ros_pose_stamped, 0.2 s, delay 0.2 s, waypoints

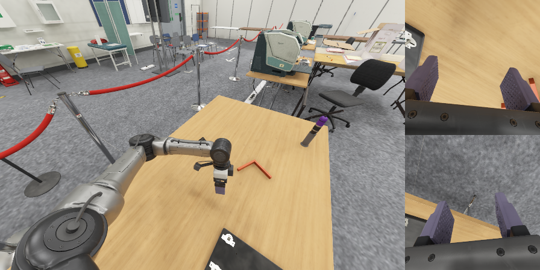R 428 -470 939, 0 0 -100, -50 -87 0, 60. L 451 256 884, -6 -21 -98, 75 64 -18, 89. Base. Head 54 43. Camera 209 67 1442, 43 59 -68, 81 -59 0
right_pose: {position: {x: 0.4282, y: -0.4699, z: 0.9388}, orientation: {x: 0.966, y: -0.258, z: 0.002, w: 0.001}}
right_gripper: {position: 0.0603}
left_pose: {position: {x: 0.4509, y: 0.2562, z: 0.8845}, orientation: {x: 0.411, y: 0.905, z: -0.109, w: 0.019}}
left_gripper: {position: 0.0893}
base: {forward: 0.0000, left: 0.0000, turn_left: 0.000}
head: {pan: 0.941, tilt: 0.751}

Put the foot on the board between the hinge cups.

right_pose: {position: {x: 0.4278, y: -0.4701, z: 0.9387}, orientation: {x: 0.966, y: -0.258, z: 0.002, w: 0.002}}
left_pose: {position: {x: 0.4625, y: 0.3041, z: 0.8816}, orientation: {x: 0.354, y: 0.931, z: -0.092, w: 0.011}}
head: {pan: 0.939, tilt: 0.752}
